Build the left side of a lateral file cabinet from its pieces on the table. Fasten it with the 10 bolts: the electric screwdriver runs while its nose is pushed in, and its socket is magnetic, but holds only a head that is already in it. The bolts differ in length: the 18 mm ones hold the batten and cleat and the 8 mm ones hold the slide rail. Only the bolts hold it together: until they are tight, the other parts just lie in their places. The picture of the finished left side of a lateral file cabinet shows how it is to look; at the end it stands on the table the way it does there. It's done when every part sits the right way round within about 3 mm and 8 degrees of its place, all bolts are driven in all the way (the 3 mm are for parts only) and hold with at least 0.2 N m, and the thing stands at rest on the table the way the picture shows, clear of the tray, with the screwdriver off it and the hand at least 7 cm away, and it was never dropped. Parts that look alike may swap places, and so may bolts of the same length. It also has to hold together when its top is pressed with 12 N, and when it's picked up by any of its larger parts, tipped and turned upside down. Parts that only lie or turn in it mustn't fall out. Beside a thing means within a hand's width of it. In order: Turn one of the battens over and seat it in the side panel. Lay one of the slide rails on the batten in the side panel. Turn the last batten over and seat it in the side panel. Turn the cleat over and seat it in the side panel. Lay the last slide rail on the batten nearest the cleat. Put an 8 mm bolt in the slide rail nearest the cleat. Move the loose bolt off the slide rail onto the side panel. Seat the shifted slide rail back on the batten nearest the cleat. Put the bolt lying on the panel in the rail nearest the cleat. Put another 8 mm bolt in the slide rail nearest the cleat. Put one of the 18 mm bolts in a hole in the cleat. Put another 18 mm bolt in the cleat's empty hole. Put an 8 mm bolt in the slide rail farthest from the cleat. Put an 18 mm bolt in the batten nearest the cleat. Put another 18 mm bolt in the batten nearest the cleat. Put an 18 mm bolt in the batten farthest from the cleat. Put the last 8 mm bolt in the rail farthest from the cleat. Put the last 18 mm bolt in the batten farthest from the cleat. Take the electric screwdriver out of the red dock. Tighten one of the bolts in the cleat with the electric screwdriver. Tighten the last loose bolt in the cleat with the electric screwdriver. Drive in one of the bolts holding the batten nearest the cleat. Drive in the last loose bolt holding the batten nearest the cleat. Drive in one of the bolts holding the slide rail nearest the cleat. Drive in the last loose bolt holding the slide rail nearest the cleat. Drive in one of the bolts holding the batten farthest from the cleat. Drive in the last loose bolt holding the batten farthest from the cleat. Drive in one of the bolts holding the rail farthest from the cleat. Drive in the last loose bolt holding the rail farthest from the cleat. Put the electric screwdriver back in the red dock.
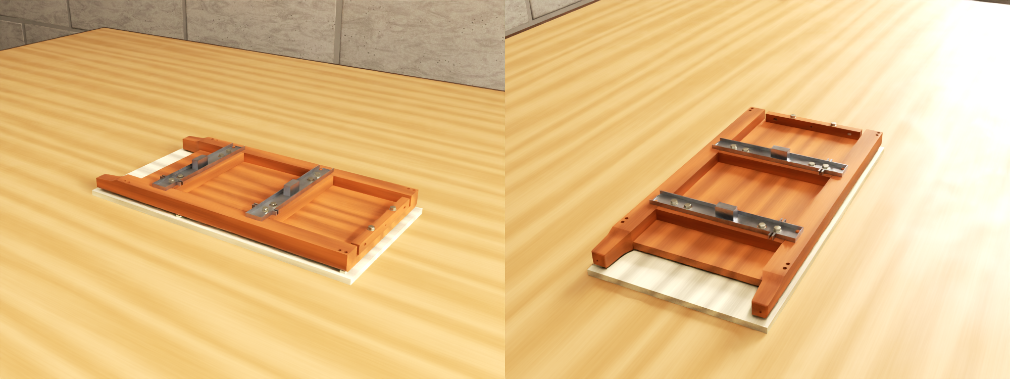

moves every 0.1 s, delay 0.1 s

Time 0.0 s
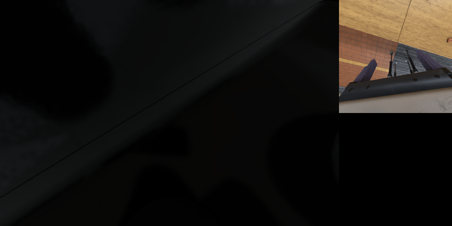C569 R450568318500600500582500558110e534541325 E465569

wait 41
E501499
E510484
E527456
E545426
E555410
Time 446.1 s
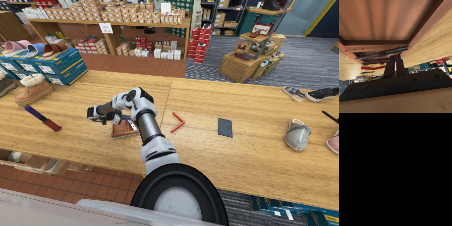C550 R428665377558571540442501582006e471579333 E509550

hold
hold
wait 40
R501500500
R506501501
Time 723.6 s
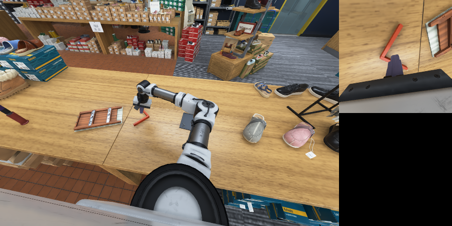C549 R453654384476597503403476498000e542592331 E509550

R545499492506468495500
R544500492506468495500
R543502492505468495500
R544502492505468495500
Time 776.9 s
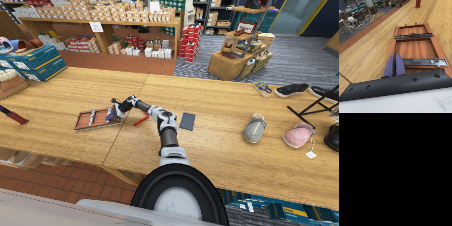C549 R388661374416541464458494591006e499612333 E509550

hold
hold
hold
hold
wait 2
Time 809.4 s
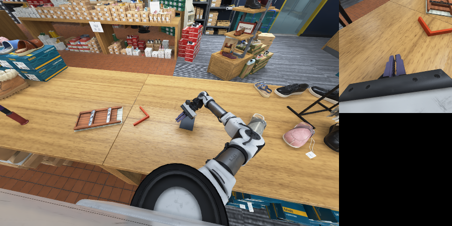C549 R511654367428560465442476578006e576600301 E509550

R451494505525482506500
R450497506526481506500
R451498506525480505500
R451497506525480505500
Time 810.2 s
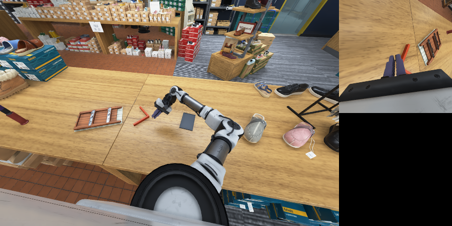C549 R471651371436571472425434503006e564603314 E509550

R451498503523477503500
R451499504522477503500
R451500506522477503500
R452502506522477503500
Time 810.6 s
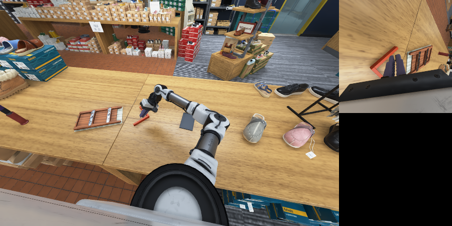C549 R453650372440576475433436463006e553602323 E509550

R452503506522476502500
R452504505521476502500
R451504505521476502500
R451504506521475502500
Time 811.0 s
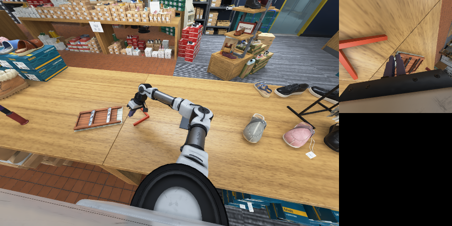C549 R431651374446581480459453422006e537601331 E509550

R450504506520474501500
R450504506519474500500
R450504506519475500500
R451505505519475501500
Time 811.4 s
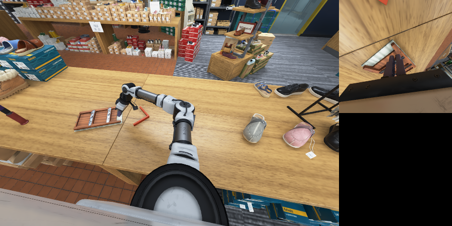C549 R410653377451586484493478403006e518598337 E509550

R453508504518475500500
R461512503514479500500
R472514503510485500500
R485513503506492500500
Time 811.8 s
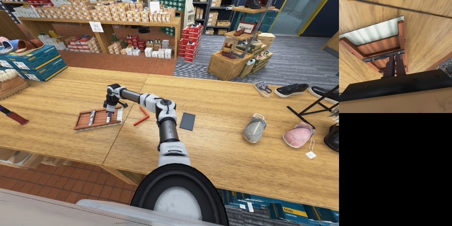C549 R393657378456589488525499403006e498596338 E509550

R493509501503497500500
R498505500501499500500
hold
hold
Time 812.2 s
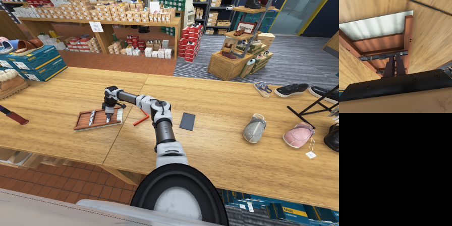C549 R390660379456589489530503405006e492597337 E509550

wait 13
R500501499
R501503499
R501504499
hold
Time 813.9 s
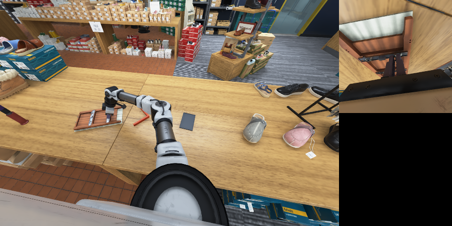C549 R390661378456589489530503405006e492597337 E509550

R499501499
R499501500
R499502500
R500503500
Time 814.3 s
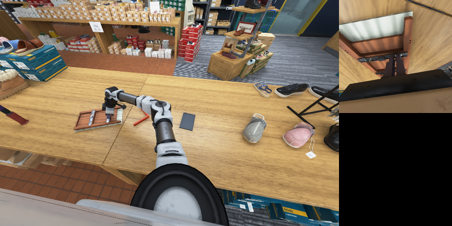C549 R390661378456589489530503405006e492598337 E509550

hold
hold
hold
hold
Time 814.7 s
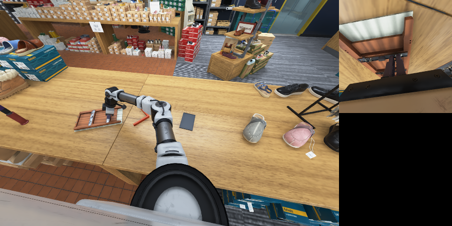C549 R390661378456589489530503405006e492598337 E509550

hold
hold
hold
hold
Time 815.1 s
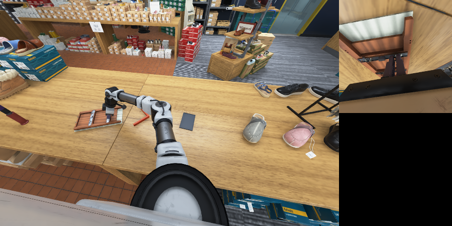C549 R390661378456589489530503405006e492598337 E509550

hold
R500501500
R500500500
hold
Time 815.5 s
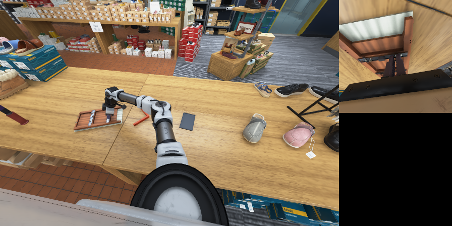C549 R390661378456589489530503405006e492598337 E509550

R500500501
hold
hold
R500501500
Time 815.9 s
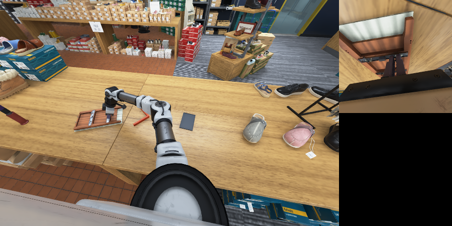C549 R390661378456589489530503405006e492598337 E509550

hold
R500502500
R500503499
hold
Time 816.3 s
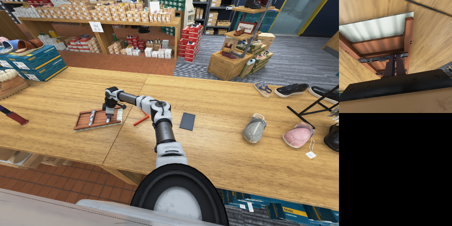C549 R390662378456589489530503405006e492598337 E509550

hold
hold
hold
hold
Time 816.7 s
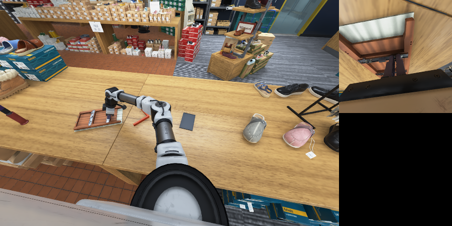C549 R390662378456589490530503405006e492598337 E509550

hold
hold
hold
hold
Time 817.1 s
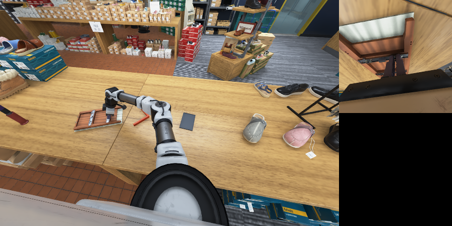C549 R390662378456589490530503405006e492598337 E509550

hold
hold
hold
hold
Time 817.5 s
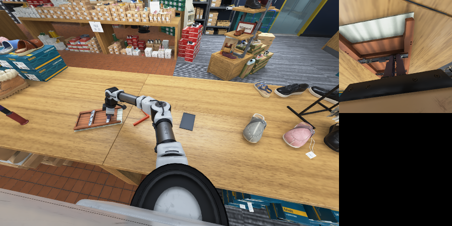C549 R390662378456589490530503405006e492598337 E509550

hold
hold
hold
hold
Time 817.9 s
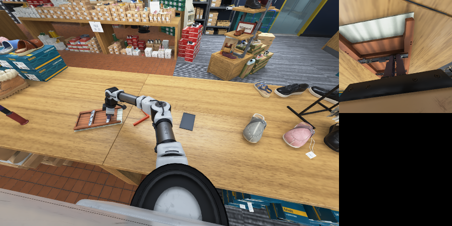C549 R390662378456589490530503405006e492598337 E509550

hold
hold
R500501499
hold
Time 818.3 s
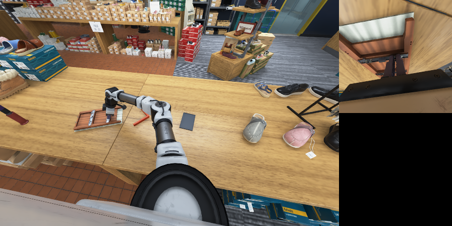C549 R390662378456589490530503405006e492598337 E509550

R500501499500500500515
R500501499500500500505
hold
hold
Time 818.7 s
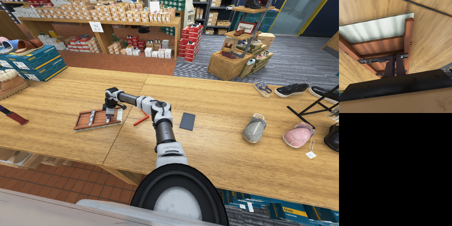C549 R390663378456589490529504405007e492598337 E509550

hold
hold
hold
hold
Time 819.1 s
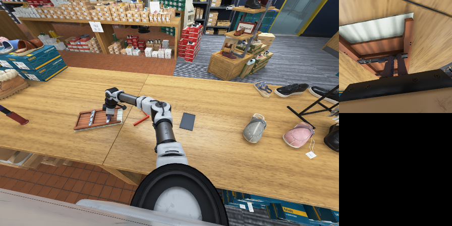C549 R390663378456589490530504405011e492598337 E509550

hold
hold
hold
hold
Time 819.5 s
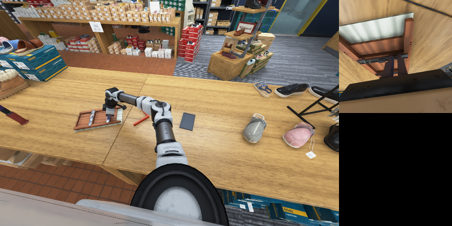C549 R390663378456589490530504405011e492598337 E509550

hold
hold
hold
hold
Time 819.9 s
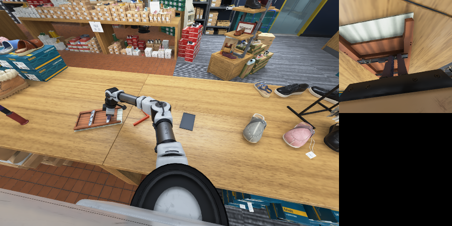C549 R390663378456589490530504405011e492598337 E509550

hold
hold
hold
hold
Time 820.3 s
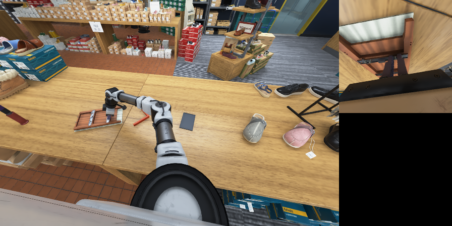C549 R390663378456589490530504405011e492598337 E509550

hold
hold
hold
hold
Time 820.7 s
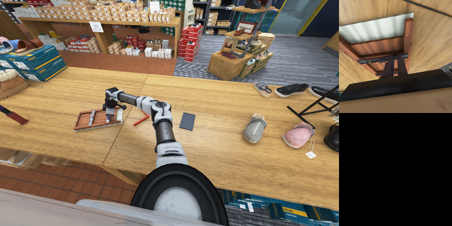C549 R390663378456589490530504405011e492598337 E509550

hold
hold
hold
hold
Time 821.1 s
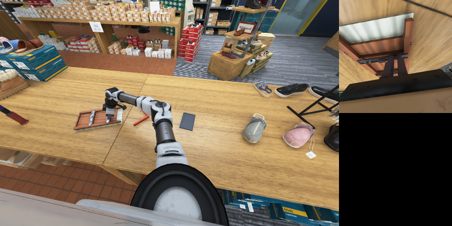C549 R390663378456589490530504405011e492598337 E509550

hold
hold
hold
hold
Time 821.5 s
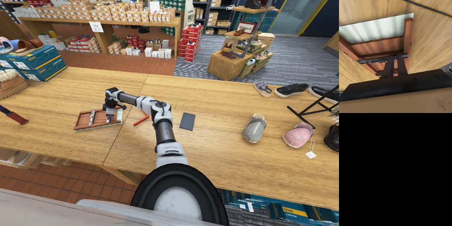C549 R390663378456589490530504405011e492598337 E509550

hold
hold
hold
hold
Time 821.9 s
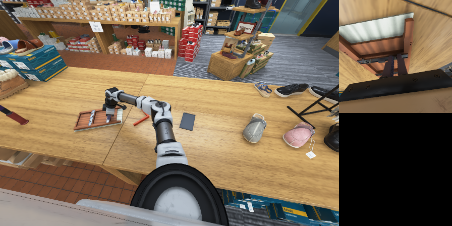C549 R390663378456589490530504405011e492598337 E509550

hold
hold
hold
hold
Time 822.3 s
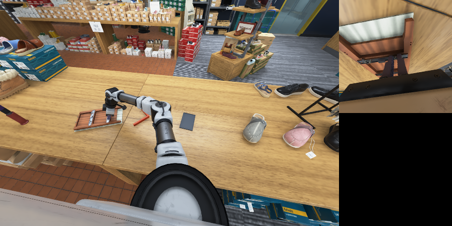C549 R390663378456589490530504405011e492598337 E509550

hold
hold
hold
hold
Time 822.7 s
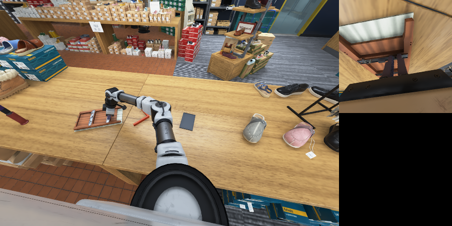C549 R390663378456589490530504405011e492598337 E509550

hold
hold
hold
hold
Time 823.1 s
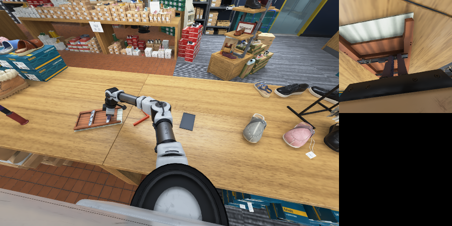C549 R390663378456589490530504405011e492598337 E509550

hold
hold
hold
hold
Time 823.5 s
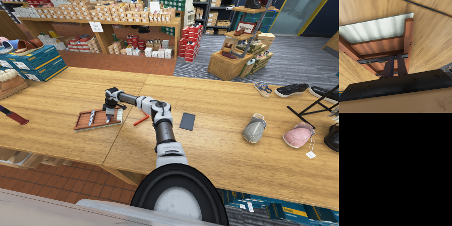C549 R390663378456589490530504405011e492598337 E509550

hold
R500497500
R500493500
R500487500
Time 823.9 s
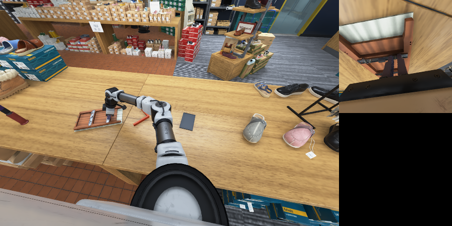C549 R390662378456589490530504405011e492598337 E509550

R501482500
R501481500
R500484500
R499491500
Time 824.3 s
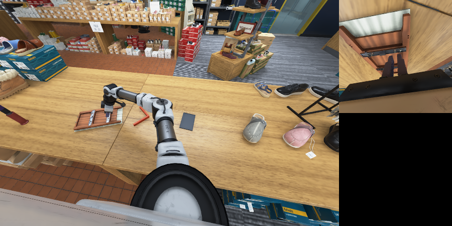C549 R390655378456589490530504405011e494595338 E509550

hold
R500500500
hold
hold
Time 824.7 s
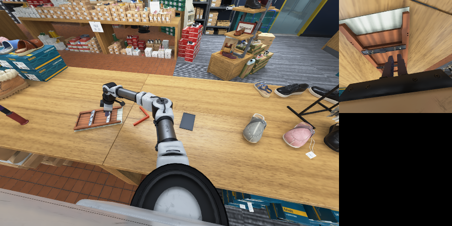C549 R390654378456589490530504405011e494594338 E509550

hold
hold
B500502500
B500505500
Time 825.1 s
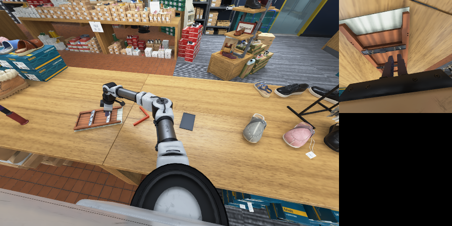C549 R390654378456589490530504405011e494594338 E509550

B500509500
B500512500
B500515500
B500517500
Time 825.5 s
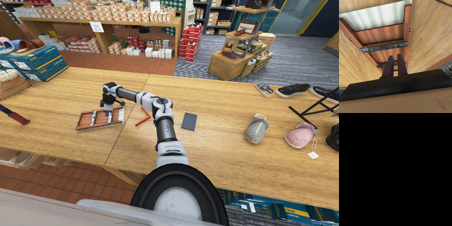C550 R389655377456589490528504404011e493596336 E509550

B500519500
B501522500
B501525500
R500500500 B500527500
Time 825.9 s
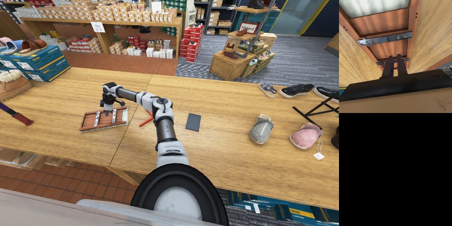C550 R388655378456589490529504404011e493596337 E509550

B500530501
B500532501
B501534500
B501536500
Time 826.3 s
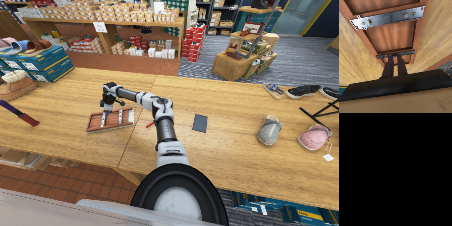C550 R387658380456589490529504404011e492598339 E509550

B500538500
B500540500
B500541500
B501543501
